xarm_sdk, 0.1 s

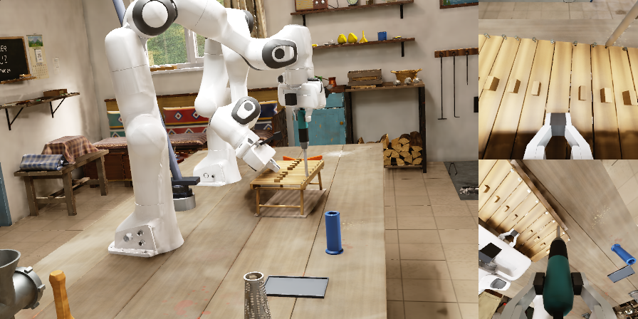R 470 -66 314, 0 0 -100, 71 -70 0, 31. L 354 18 131, 73 -1 -69, -1 -100 1, 0. Camera 720 -1784 579, -26 94 -22, 97 24 -9
right.set_servo_cartesian([470.1, -65.8, 314.5, 179.9, 0.1, 45.3])
right.set_gripper_position(331)
left.set_servo_cartesian([353.6, 18.1, 130.6, 179.5, -46.6, -0.2])
left.set_gripper_position(0)

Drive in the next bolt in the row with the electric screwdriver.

right.set_servo_cartesian([470.0, -65.9, 307.5, 179.9, 0.2, 45.3])
right.set_gripper_position(1)
left.set_servo_cartesian([353.2, 19.4, 125.7, 179.7, -46.2, -0.3])
left.set_gripper_position(5)
